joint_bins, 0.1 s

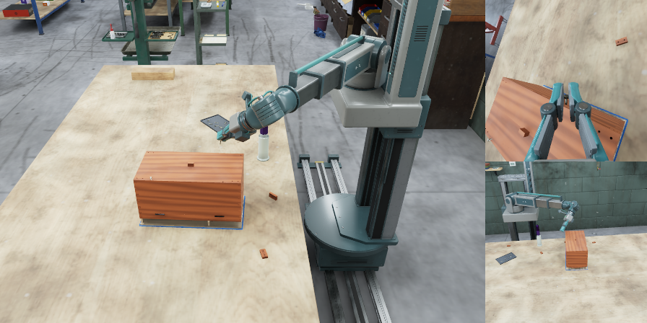R joints -55 92 124 124 -50 -97 -49, 586 459 220, 57 -51 -64, -82 -32 -48, 6. Torso joints 605. Base. Camera 527 1648 899, 0 -84 -55, -100 0 0

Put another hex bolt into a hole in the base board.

123 125 136 136 116 124 113 0 128 128 128 128
